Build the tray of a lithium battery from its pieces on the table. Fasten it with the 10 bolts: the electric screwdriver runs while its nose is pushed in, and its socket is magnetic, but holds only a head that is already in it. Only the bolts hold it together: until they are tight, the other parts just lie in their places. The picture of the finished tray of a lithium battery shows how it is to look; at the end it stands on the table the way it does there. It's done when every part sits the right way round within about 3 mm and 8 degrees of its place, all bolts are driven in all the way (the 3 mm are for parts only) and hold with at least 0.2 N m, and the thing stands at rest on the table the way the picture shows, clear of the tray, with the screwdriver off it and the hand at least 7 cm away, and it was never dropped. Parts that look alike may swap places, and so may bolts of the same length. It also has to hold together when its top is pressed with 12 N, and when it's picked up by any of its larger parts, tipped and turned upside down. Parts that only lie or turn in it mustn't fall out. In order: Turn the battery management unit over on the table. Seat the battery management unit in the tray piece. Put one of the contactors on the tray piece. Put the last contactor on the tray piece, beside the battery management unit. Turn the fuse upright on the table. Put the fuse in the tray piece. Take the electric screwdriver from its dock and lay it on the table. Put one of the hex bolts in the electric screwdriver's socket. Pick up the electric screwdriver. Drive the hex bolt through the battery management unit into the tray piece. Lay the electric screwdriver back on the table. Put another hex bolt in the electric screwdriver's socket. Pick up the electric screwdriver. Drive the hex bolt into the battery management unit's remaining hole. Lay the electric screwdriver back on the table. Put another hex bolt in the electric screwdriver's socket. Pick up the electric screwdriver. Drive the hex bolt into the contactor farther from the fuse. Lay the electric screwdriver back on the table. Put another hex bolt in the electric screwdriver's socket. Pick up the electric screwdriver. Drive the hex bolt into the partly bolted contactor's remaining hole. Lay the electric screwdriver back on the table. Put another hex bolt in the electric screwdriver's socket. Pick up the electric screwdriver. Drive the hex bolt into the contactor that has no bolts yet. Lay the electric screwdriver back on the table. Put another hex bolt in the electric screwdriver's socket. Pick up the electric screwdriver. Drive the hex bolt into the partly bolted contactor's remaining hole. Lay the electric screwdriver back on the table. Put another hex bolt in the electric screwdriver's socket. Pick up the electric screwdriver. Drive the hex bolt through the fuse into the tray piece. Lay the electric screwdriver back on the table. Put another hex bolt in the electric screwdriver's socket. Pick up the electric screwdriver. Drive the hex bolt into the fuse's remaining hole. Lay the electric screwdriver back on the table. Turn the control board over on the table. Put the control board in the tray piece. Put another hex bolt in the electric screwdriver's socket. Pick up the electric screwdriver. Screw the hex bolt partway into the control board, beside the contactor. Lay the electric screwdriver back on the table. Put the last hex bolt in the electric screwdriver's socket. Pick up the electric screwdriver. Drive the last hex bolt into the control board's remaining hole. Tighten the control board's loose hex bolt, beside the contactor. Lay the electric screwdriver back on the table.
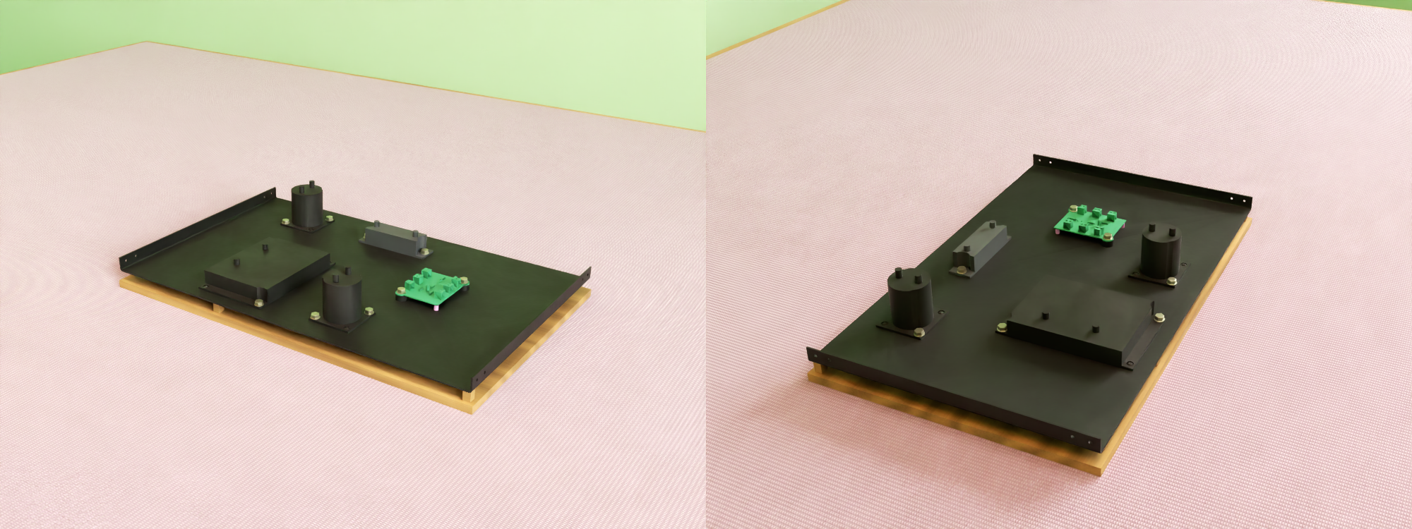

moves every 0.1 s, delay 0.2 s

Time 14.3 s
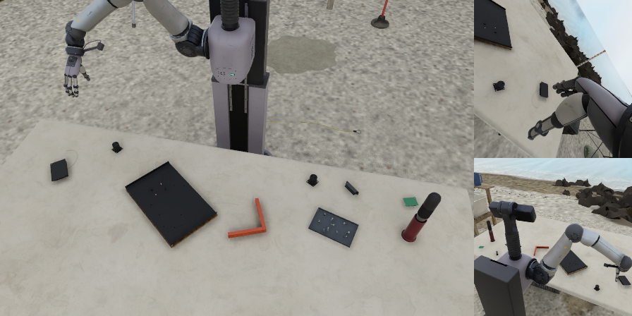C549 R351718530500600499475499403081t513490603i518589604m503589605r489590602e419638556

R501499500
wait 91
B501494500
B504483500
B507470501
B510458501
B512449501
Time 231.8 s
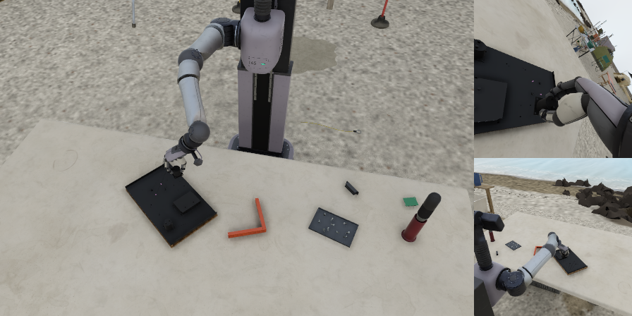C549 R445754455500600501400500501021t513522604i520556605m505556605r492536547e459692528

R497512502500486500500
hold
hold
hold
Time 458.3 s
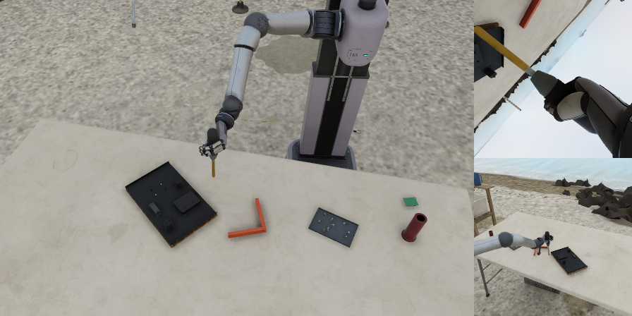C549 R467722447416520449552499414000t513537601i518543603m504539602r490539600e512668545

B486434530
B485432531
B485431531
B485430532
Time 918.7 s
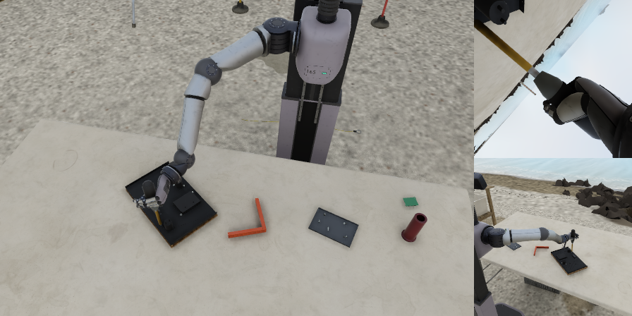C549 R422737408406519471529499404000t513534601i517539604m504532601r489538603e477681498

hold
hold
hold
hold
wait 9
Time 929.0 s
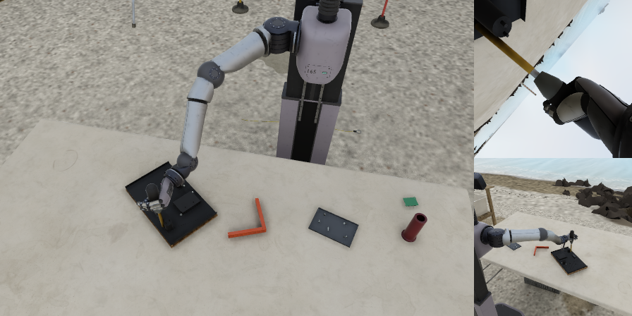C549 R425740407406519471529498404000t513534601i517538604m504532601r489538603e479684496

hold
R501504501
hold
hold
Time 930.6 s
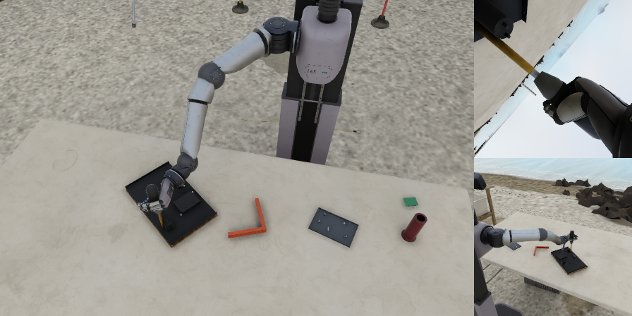C549 R424741407406519471529498404000t513534601i517538604m504532601r489538603e479684495

hold
hold
R501505501
hold
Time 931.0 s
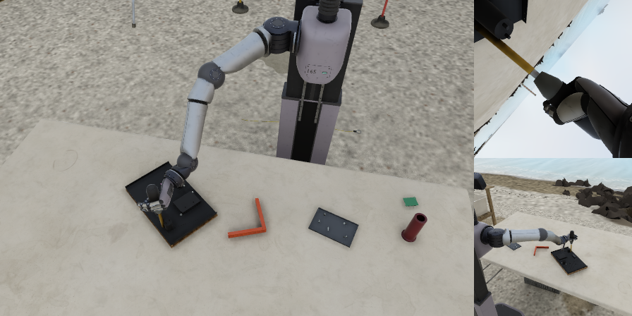C549 R425741407406519471529498404000t513533601i517538604m504532601r489538603e479684495

hold
hold
hold
hold
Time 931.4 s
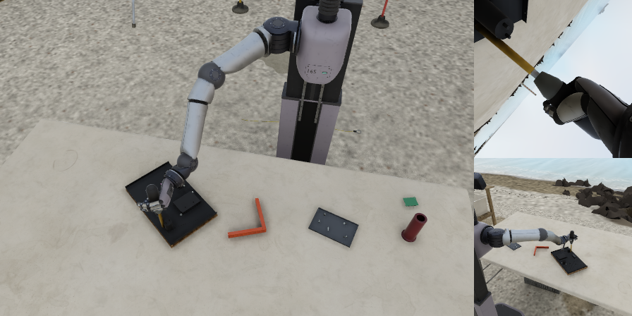C549 R424741407406519471529498404000t513533601i517538604m504532601r489538603e479684495

hold
hold
Re543479450
hold
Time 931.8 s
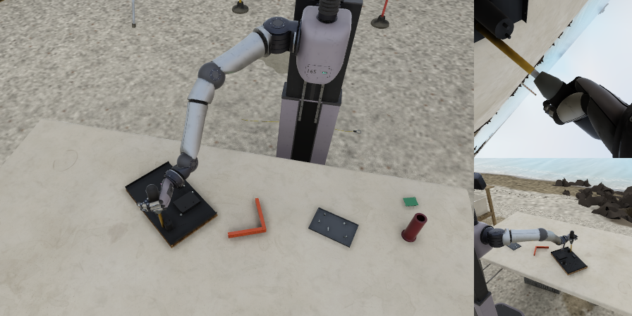C549 R424741407406519471529498404000t513533601i517538604m504532601r489538603e479684495

Rt505526486i498481489
hold
hold
R498500500t504524488
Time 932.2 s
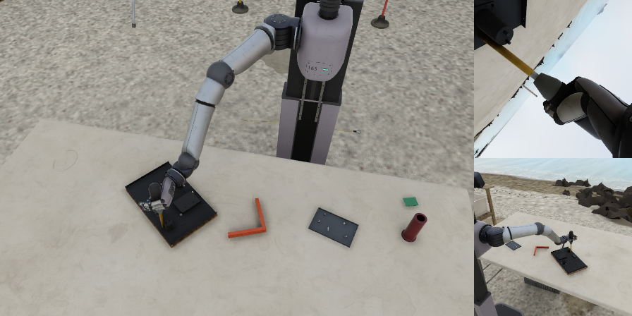C549 R425741407407521470530498405000t513535600i517540604m504533602r489538603e488678484

R501497503t504523488
R501494502
R501492501
R501488501
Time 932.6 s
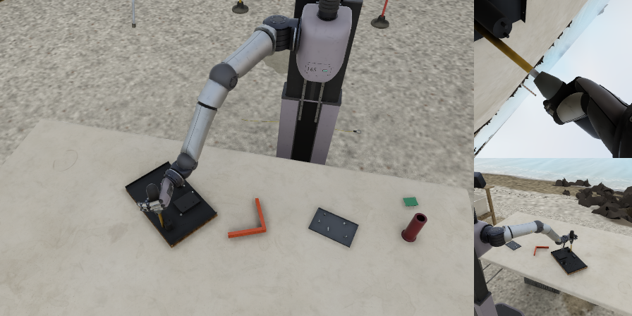C549 R425740407406520471530498405000t513536600i517540605m504533602r489538603e489676483

R501480501
R502472501
R503469501
R502466501
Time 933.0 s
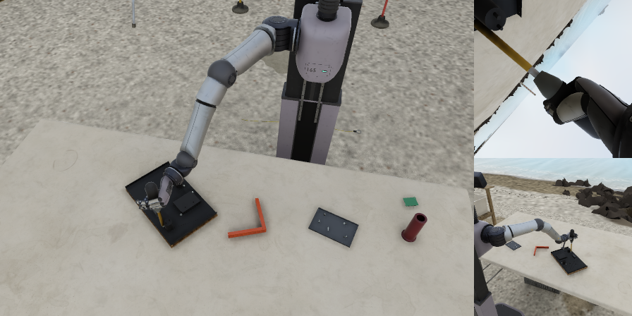C549 R424735407406519471530499404000t513536600i517540605m504533602r489538603e489671483

R501467501
R501476501
hold
Rt503522489
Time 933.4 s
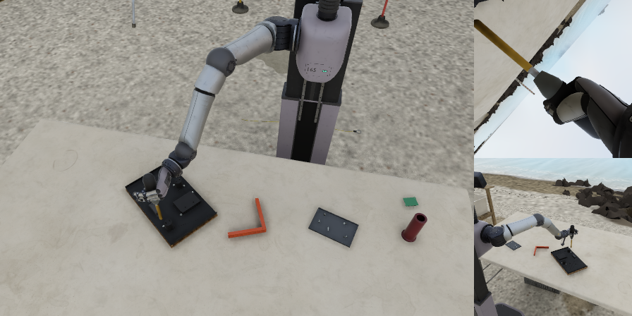C549 R425725407406519471530499404000t513536600i517540605m504533602r489538603e488662484

hold
hold
R502497501
hold
hold
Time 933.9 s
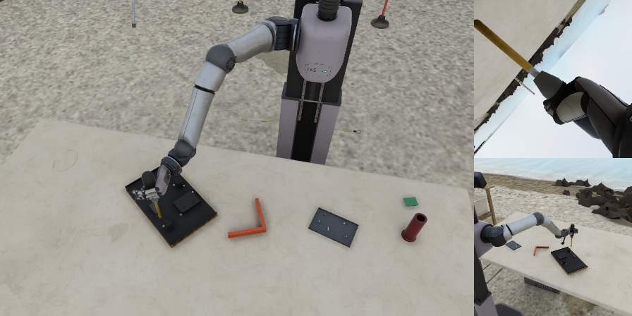C549 R425724407406519471529499404000t513536600i518540605m504533602r489538603e488661485

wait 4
Ri497478487
hold
hold
R501491501
R501480500
R501477500
R501483501
hold
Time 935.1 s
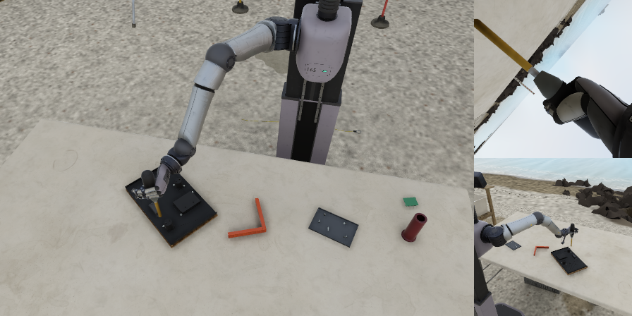C549 R424721407406519471529499404000t513536600i518540604m504533602r489538603e488657485

hold
hold
hold
hold
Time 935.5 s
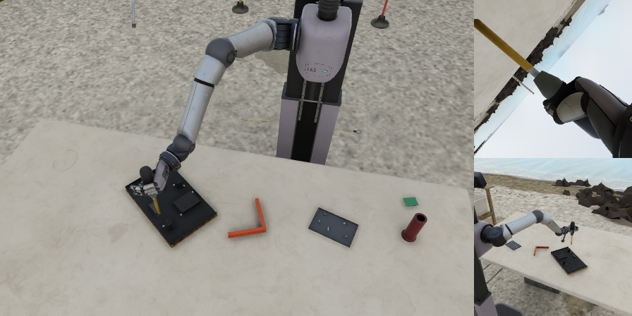C549 R424718407406519471529499404000t513536600i518540604m504533602r489538603e488656486

B497500500
B486500500
B471500501
B459500501
B455500501
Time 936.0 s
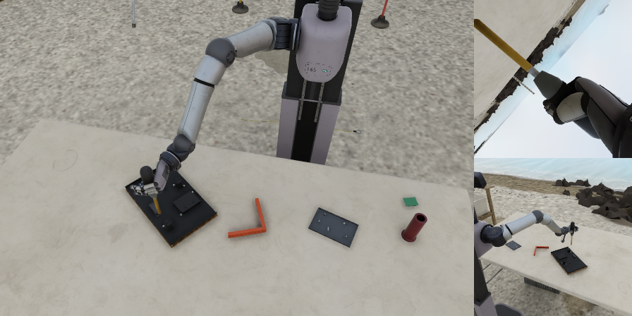C549 R425719409406519471529499404000t513536600i518540604m504533602r489538603e490656492

B461500500
B475500500
R501502494i497478487
hold
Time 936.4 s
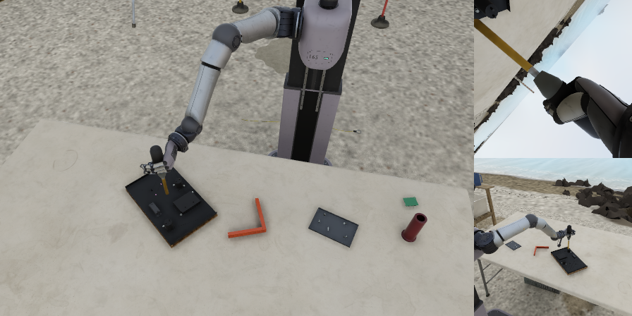C549 R430717430406518471530498404000t513536600i518540604m504533602r489538603e493656507

hold
hold
hold
hold
